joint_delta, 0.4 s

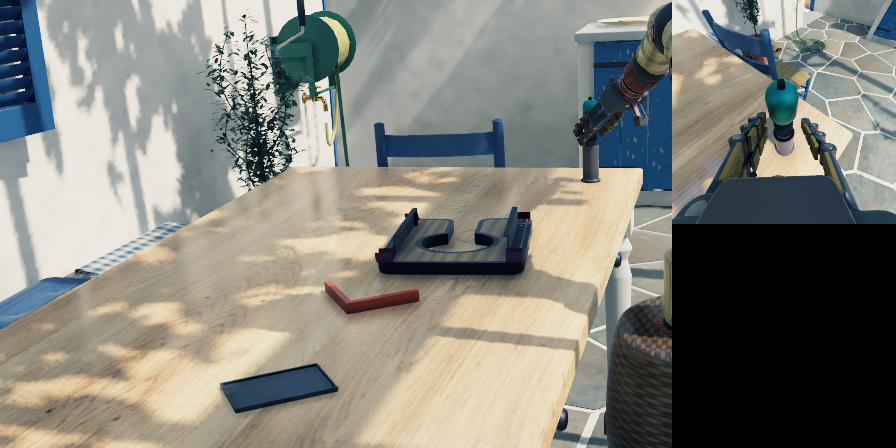R joints 78 28 41 41 46 34 -64, 328 -872 124, 53 -55 -65, -71 -70 1, 56. Torso joints 3. Base. Camera 18 1566 591, 37 -89 -26, -93 -36 -8

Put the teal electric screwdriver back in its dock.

R505476510514504503494499 B500500500
